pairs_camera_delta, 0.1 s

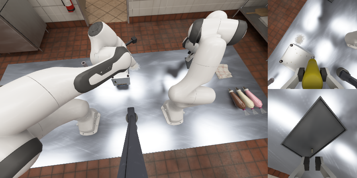R 589 -321 1044, 0 39 92, -74 62 -27, 12. L -40 -206 638, 38 8 92, 60 74 -31, 32. Camera 889, 0 -39 -92

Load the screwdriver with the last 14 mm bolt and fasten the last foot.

R: position x=+0 y=+1 z=+0 | L: position x=-1 y=+0 z=-1 grip=-32
